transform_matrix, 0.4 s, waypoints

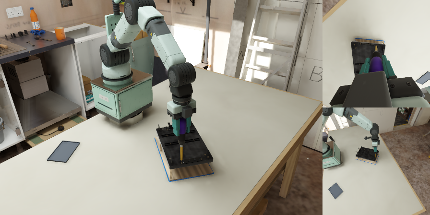R 536 -182 236, 1 0 -100, -35 -94 0, 34. Camera 1074 -875 838, -59 64 -50, 75 66 -3
matrix: 0.938 -0.346 0.006 0.536 -0.346 -0.938 -0.004 -0.182 0.007 0.002 -1.000 0.236; gripper: 0.034

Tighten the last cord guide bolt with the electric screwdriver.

matrix: 0.991 -0.135 0.008 0.552 -0.135 -0.991 -0.002 -0.158 0.008 0.001 -1.000 0.262; gripper: 0.000
